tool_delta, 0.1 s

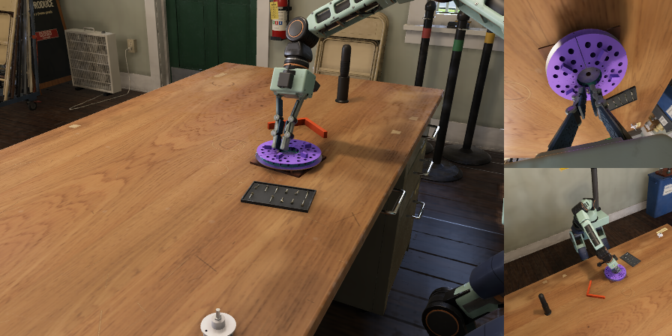R 77 453 1126, -19 88 -44, 84 -8 -53, 11. Base. Camera 509, 0 42 91, 100 -1 0

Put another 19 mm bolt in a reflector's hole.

R499500498 B500500500
